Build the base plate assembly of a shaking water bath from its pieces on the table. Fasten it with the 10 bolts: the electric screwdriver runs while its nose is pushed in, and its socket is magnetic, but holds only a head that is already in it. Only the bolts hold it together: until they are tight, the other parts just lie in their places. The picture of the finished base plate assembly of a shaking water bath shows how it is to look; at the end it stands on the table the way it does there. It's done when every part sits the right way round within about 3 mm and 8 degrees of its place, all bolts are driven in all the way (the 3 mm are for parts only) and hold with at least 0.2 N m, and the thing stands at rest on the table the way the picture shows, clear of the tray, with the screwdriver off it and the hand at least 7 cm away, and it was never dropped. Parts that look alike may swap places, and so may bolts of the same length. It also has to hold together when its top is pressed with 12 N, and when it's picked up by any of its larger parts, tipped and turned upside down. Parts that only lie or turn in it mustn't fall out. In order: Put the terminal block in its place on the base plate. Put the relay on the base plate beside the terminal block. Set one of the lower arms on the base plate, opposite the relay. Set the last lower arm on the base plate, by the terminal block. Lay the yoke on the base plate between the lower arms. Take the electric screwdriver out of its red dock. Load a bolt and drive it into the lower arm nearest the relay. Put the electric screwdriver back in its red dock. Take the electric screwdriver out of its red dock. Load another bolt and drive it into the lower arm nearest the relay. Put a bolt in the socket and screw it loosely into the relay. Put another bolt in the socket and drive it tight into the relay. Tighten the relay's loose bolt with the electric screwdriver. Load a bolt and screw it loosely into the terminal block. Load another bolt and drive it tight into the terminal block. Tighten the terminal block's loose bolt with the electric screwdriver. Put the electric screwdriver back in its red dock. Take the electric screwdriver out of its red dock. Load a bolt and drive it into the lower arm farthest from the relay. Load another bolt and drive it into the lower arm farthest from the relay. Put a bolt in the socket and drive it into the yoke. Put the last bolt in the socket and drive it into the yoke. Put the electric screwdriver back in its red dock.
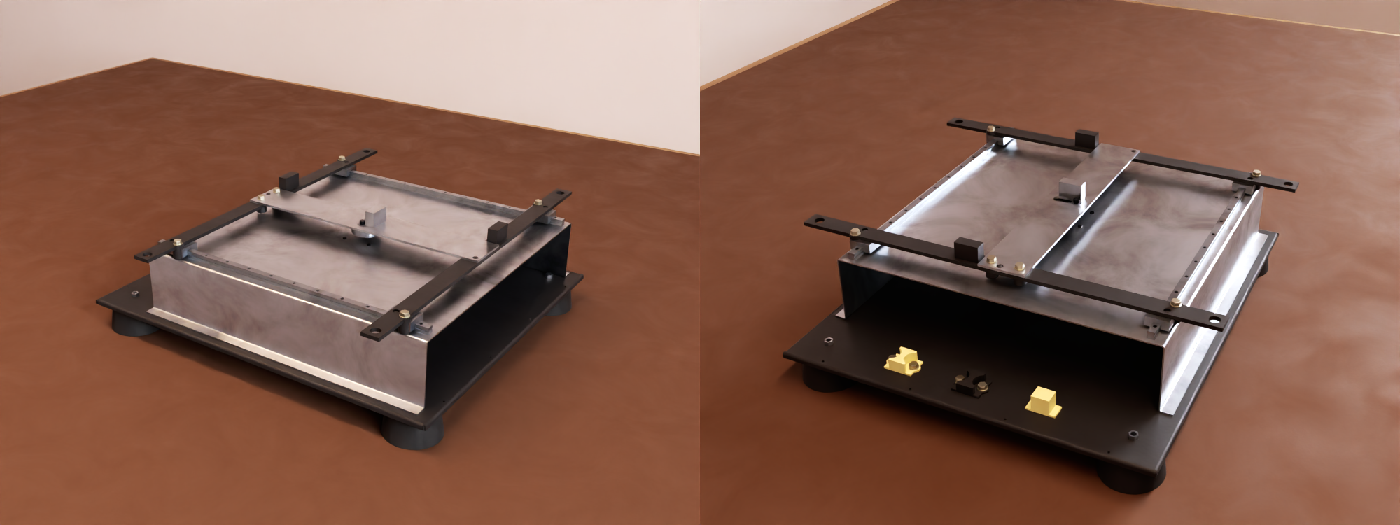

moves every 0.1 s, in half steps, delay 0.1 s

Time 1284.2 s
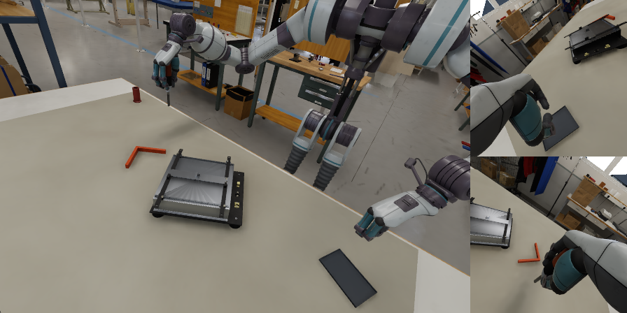C537 R438594490503600498442500419022t522535653i534576654m509578654e525582585 L614623340499600500594501535002t524458633i527425635m508446593e749557374

R433496580503526500500
R431496576503526500500
R429498575501526502500
R431500576501526502500
R433498577501526502500
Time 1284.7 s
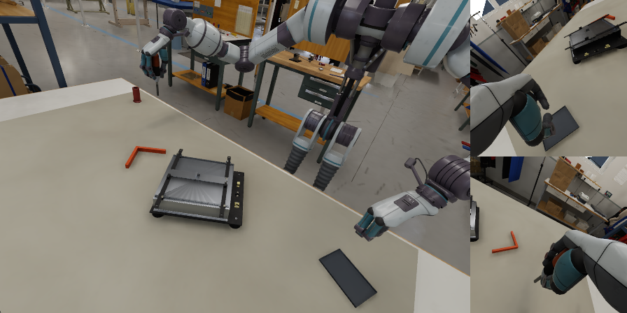C537 R419594512503600497424501435022t522535653i534576654m509578654e525580587 L614623340499600500594500535002t524458633i527425635m508446593e749557374

R433498580501526502500
R433502580501526502500
R433506580501526502500
R434510581501524502500
R434512581503526500500
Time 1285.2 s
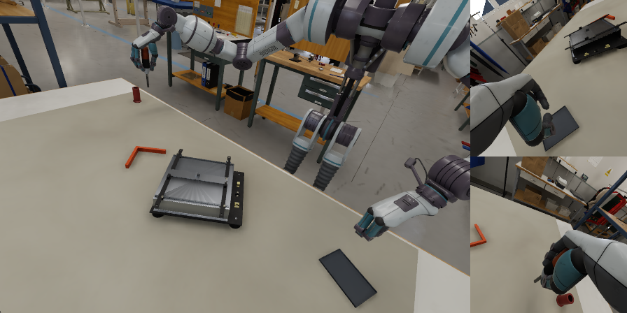C537 R401594534502600496410501456022t522535653i534576654m509578654e522577587 L614623340500600500594500535002t524458633i527425635m508446593e749557374

R436512580503526500500
R436512577501526502500
R436516574501526502500
R435518575503524503500
R435520575503524503500
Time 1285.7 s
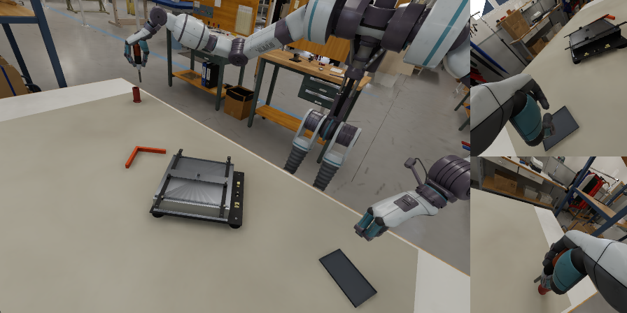C537 R383598556503600496402502479022t522535653i534576654m509578654e515572585 L614623340500600500594500535002t524458633i527425635m508446593e749557374

R445526565501522502500
R456532551501518502500
R474536528504510502500
R491532508
R502520499
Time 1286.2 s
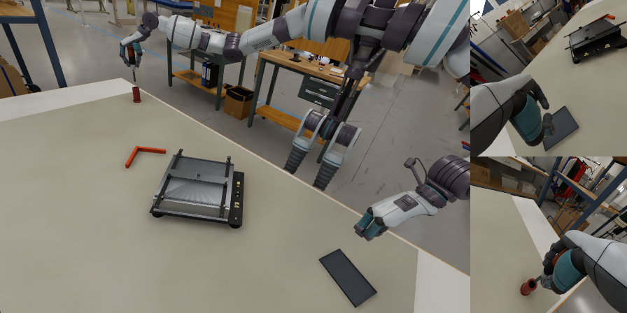C537 R370606572502600496400502496022t522535653i534576654m509578654e508566582 L613623340500600500594500535002t524458633i527425635m508446593e749557374

R503506497
hold
hold
hold
hold
hold
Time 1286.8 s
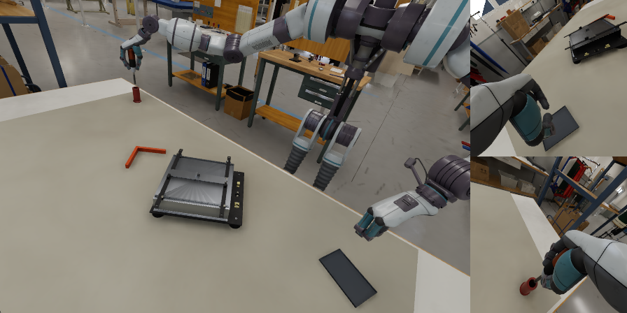C537 R370609572501600497400501496022t522535653i534576654m509578654e508568581 L613623340500600500594500535002t524458633i527425635m508446593e749557374

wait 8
R500498500
R500508500
R500518497
R500526497
R500532500
R500544500
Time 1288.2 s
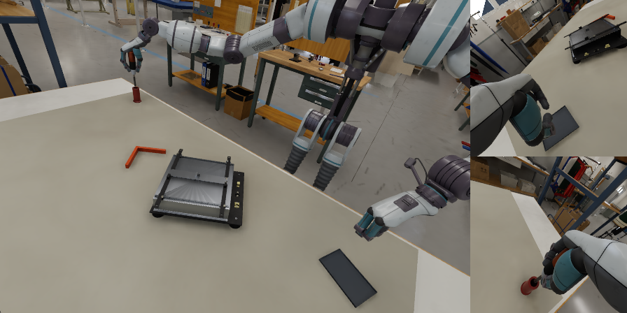C537 R370613571501600497400501496022t522535653i534576654m509578654e509569580 L614623340500600500594500535002t524458633i527425635m508446593e749557374

R502554499
R502556499
R500554500
R499544498
R500530497
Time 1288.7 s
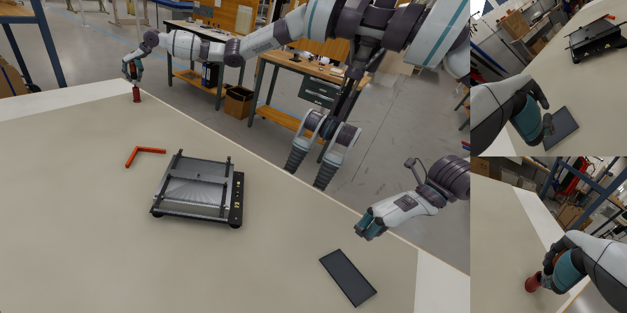C537 R370628571502600497400501496022t522535653i534576654m509578654e509573577 L614623340500600500594500535002t524458633i527425635m508446593e749557374

R502514499
hold
hold
hold
hold
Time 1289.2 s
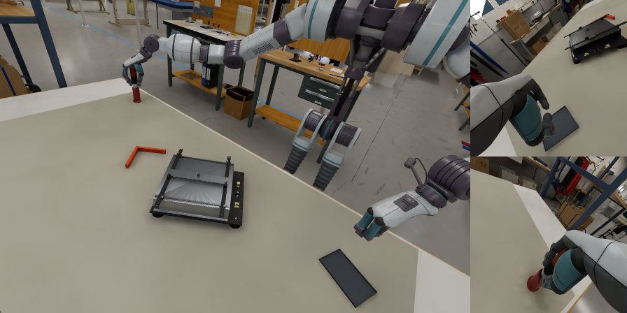C537 R370632571501600497400501496022t522535653i534576654m509578654e509574576 L614623340500600500594500535002t524458633i527425635m508446593e749557374

R500498500
R501502502
R501506502
R500508500
R502508499
R502508499i498492498
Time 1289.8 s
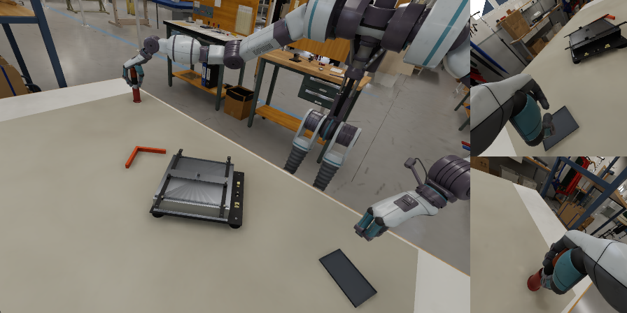C537 R370634571501600497400501496022t522535653i534576654m509578654e509574575 L614623340500600500594500535002t524458633i527425635m508446593e749557374

R500508500
hold
R499494498
R499492498
Ri499492497
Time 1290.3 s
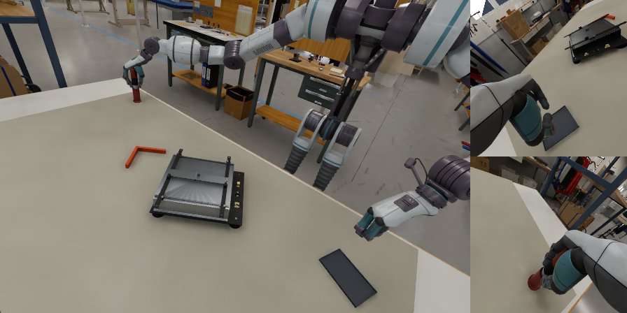C537 R370635571501600497400501496022t521535653i534576654m509578654e509575575 L614623340500600500594500535002t524458633i527425635m508446593e749557374

hold
hold
hold
hold
R497492497498500501500
R495494494
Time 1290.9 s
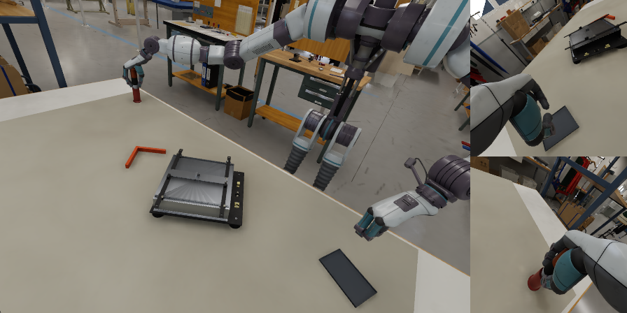C537 R370634571501600497400501496021t521535653i534576654m509578654e509575575 L614623340500600500594500535002t524458633i527425635m508446593e749557374

R497496493
R501500494i498493498
R505502496
R506502498
R504502502
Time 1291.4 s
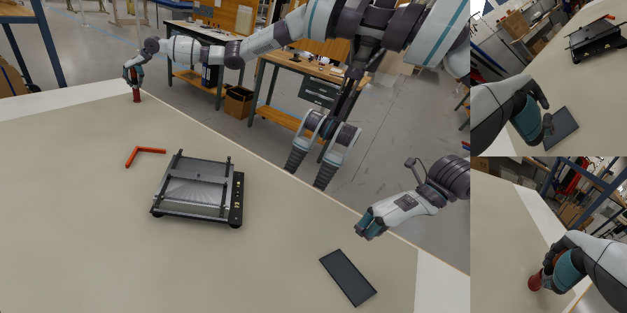C537 R370634571501600497400500496022t521535653i534576654m509579654e510575575 L614623340500600500594500535002t524458633i527425635m508446593e749557374

R503502503
R498502504t503526492
R495500504
R493498501
R492500496
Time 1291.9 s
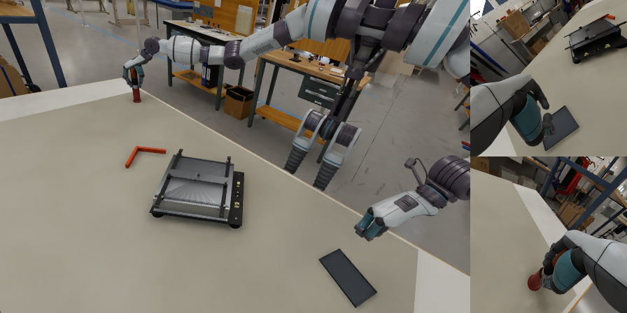C537 R370635571501600496400501496022t522535653i534576654m509578654e509575575 L614623340500600500594500535002t524458633i527425635m508446593e749557375

R493500495m499487495
R495500494
R497500493
R501500492
R503500495
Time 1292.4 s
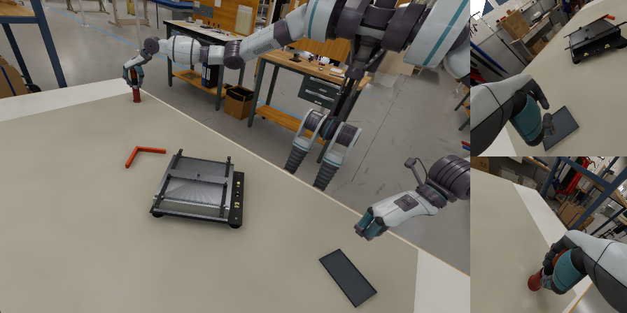C537 R370635571501600497400501496022t521535653i534576654m508578654e509575575 L614623340500600500594500535002t524458633i527425635m508446593e749557374

R504500499
hold
R499500498
R496500498
hold
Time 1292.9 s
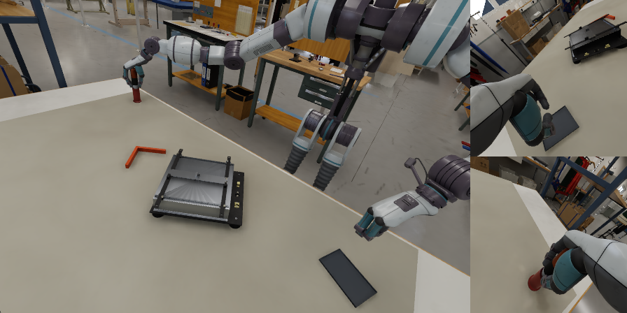C537 R370635571501600497400501496022t521535653i534576654m508578654e510575575 L614623340500600500594500535002t524458633i527425635m508446593e749557374

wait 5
Rt502525492m500488495
R499502498t501512497i500497499m500494498
Rt500499500i500501500m500499500
Rm500501500
hold
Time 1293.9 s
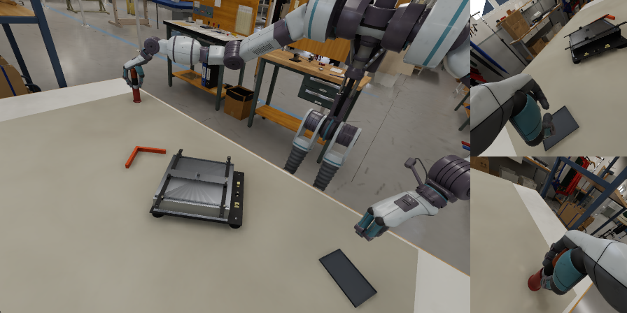C537 R370635571501600497400501496024t521533654i534576654m508578654e509575575 L614623340500600500594500535002t524458633i527425635m508446593e749557374

Rt500501500i500501500m500501500
Rt501500500i500502500m500502500
Rt501496499i500506500m500506500
R499502498t501493499i500510500m500511500
Rt501490499i500512500m500512500
Rt500490500i500513500m500511500
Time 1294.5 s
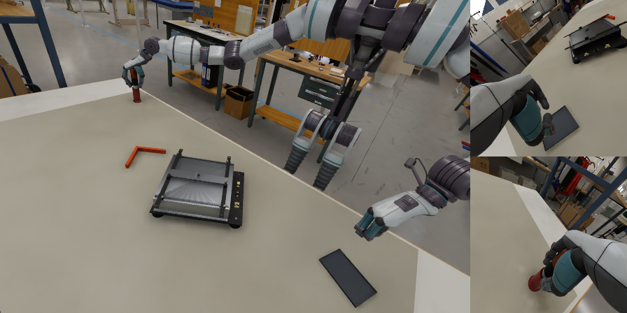C537 R370635571501600496400501496035t521529653i534583654m508585654e509575575 L614623340500600500594500535002t524458633i527425635m508446593e749557375

Rt500492500i500511500m501509500
hold
hold
hold
hold
hold
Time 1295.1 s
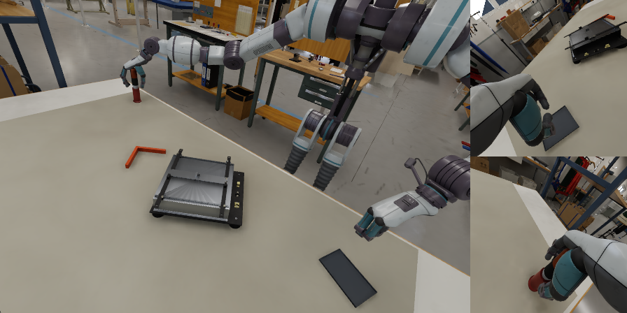C537 R370635571501600496400501496060t521518653i534597654m509599654e509575575 L614623340500600500594500535002t524458633i527425635m508446593e749557374

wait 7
R500500500
R500490500
R500476500
R500454500
R502434499
R503418500
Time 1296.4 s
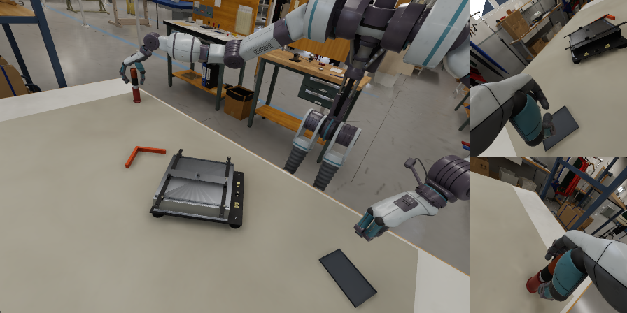C537 R370628571500600496400500496060t521518653i534597654m509599654e509574576 L614623340500600500594500535002t524458633i527425635m508446593e749557374

R503412500
R501416502
R498422501
R497440500
R500460500
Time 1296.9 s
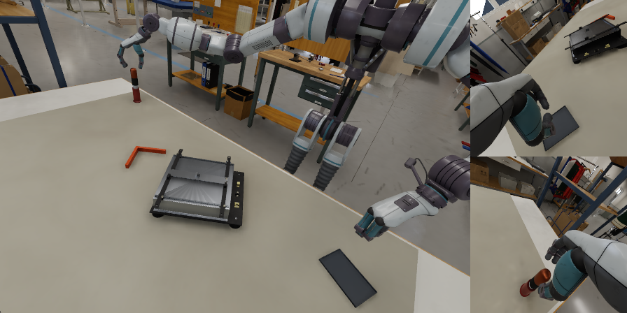C537 R370605571500600496400500496060t521518653i534598654m509599654e509568581 L614623340500600500594500535002t524458633i527425635m508446593e749557374

R500478500
hold
hold
hold
hold
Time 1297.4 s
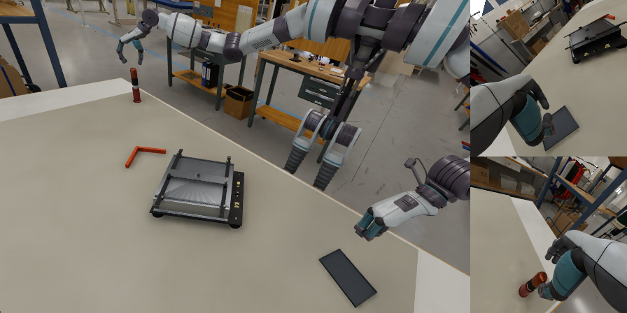C537 R370601571501600496400501496060t521518653i534598654m509599654e508566582 L614623340500600500594500535002t524458633i527425635m508446593e749557374

hold
hold
hold
hold
hold
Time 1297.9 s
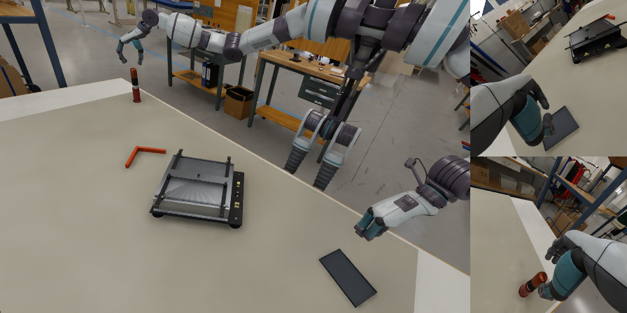C537 R370601571501600496400501496060t521518653i534598654m509599654e508566582 L614623340500600500594500535002t524458633i527425635m508446593e749557374

done
